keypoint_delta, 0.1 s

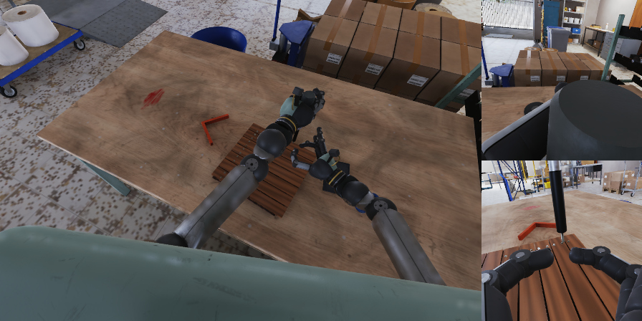R 196 613 426, -64 3 76, 77 1 64, 14, tips 0 -17 129, 23 100 132, 0 15 130, -23 100 131. L 221 439 507, 61 -5 79, 79 -3 -61, 0, tips 0 2 139, 23 31 53, 0 17 77, -23 34 48. Base. Camera 769, 0 86 52, 100 0 0

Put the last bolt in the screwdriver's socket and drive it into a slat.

R510499488t500500500i500503497m500500500r500503497 L482511531506501494507501495t500488495i497459468m503471441r503454471 B500500500
